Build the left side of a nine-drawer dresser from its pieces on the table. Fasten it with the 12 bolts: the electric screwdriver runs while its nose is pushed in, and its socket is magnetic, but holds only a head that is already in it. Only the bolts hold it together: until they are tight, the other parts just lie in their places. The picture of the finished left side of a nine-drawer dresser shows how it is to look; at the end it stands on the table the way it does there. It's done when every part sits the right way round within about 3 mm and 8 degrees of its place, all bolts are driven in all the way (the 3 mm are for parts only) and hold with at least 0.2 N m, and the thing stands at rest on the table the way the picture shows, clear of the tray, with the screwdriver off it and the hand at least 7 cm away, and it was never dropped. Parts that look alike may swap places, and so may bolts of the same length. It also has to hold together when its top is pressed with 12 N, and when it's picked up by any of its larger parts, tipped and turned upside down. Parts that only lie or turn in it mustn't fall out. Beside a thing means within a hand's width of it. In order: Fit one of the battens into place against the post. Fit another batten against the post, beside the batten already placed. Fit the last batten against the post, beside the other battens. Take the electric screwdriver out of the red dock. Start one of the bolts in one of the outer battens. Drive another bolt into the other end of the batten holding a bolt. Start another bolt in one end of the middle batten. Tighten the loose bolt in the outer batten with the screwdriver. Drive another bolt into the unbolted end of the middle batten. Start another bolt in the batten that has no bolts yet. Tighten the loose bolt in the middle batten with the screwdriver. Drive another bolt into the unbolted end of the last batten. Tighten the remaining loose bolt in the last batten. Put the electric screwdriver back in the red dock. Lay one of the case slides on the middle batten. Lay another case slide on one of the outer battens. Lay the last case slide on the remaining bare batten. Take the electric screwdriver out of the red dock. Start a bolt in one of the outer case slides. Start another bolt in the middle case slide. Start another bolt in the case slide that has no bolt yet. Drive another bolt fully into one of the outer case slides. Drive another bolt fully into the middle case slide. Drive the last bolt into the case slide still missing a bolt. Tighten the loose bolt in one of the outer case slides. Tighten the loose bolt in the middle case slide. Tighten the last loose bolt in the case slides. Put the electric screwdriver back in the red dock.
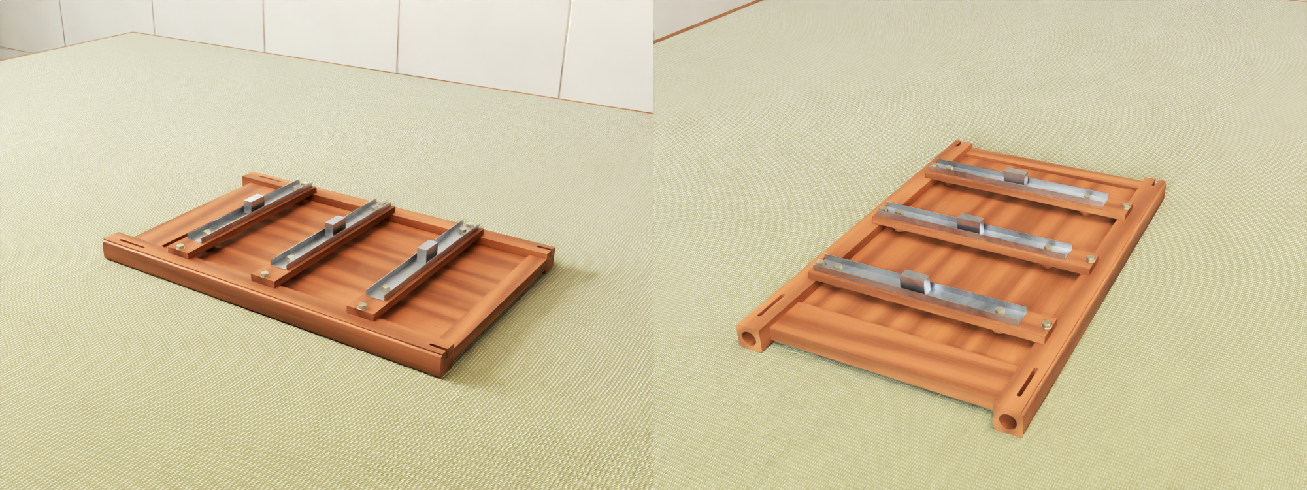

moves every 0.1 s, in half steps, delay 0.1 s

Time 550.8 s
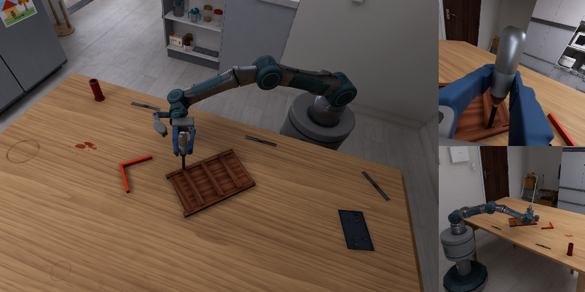C552 R478683380510506401400500490029e560649463

hold
hold
hold
hold
hold
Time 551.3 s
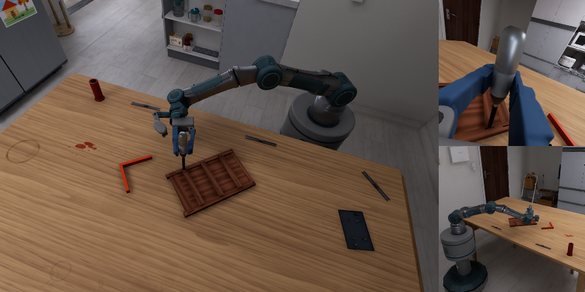C552 R478683380510506401400500490029e560649463

hold
hold
hold
hold
hold
